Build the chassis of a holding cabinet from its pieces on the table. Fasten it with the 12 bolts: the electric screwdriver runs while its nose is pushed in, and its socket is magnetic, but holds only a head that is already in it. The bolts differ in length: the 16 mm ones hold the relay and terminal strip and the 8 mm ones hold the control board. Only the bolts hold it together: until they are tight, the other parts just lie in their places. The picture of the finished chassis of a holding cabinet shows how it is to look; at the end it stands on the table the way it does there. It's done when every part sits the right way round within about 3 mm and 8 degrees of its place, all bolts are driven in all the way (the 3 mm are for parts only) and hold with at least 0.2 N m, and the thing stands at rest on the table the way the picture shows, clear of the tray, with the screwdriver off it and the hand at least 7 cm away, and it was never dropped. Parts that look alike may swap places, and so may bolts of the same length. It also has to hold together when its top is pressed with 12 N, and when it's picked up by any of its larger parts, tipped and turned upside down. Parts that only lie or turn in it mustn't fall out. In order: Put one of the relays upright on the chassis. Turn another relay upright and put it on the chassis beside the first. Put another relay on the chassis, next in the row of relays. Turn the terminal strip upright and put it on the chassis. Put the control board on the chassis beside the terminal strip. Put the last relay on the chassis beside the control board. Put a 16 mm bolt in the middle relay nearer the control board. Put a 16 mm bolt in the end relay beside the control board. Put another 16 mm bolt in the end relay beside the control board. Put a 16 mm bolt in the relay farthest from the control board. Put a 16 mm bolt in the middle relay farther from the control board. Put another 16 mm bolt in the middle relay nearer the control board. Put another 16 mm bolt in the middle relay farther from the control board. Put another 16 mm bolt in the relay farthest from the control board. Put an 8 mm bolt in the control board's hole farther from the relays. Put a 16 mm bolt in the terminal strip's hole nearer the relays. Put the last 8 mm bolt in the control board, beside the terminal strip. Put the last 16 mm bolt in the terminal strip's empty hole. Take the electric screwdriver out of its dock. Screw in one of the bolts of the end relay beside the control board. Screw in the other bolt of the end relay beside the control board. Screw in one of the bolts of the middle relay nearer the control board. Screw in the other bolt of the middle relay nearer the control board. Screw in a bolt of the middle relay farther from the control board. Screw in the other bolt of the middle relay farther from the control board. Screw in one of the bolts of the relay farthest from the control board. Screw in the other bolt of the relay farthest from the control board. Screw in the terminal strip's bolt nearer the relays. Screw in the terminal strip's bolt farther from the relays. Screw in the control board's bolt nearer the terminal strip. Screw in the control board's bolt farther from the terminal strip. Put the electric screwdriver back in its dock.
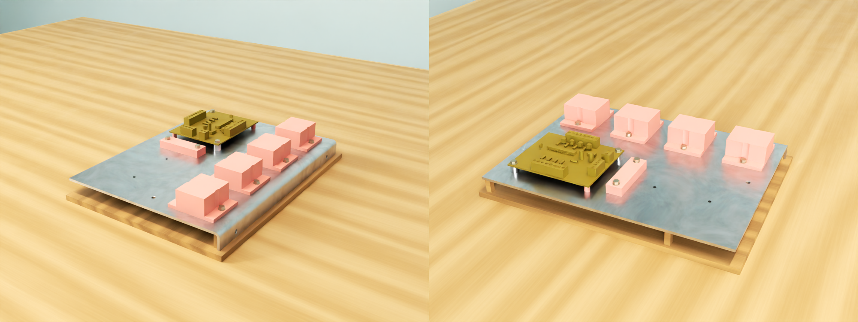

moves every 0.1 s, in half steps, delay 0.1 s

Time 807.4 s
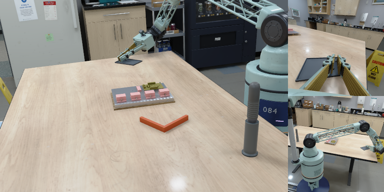C522 R457631736428534439435501576011e562519716

R500502500
R500502500
hold
R500500500500500500489
hold
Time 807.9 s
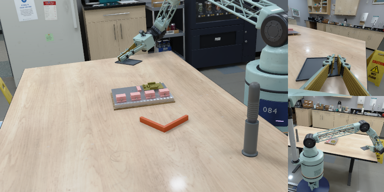C522 R457631736429534439435501576011e562519716

hold
hold
hold
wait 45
R500492500
R501482498
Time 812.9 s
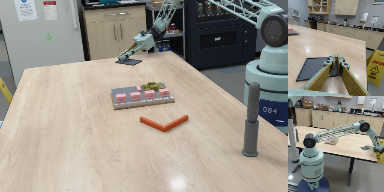C522 R457631736429534439435501576006e562519716

R503468483505498496500
R506462464508496491500
R513460435512492484500
R519466415516488479500
R519468403519486477500
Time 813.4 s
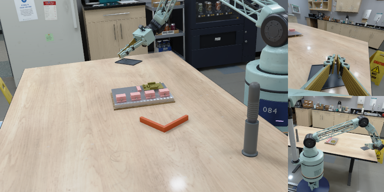C522 R459623727432541440434500575006e562506711

R516470399520484475500
R518470400522482473500
R519470399522482473500
R519470399520484475500
R518474400521486478500
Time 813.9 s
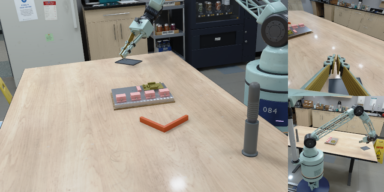C522 R464616702447563443427500568006e559478690

R518478400521486478500
R516480399521484478500
R515482398523484479500
R518484397523486479500
R518484397523486479500
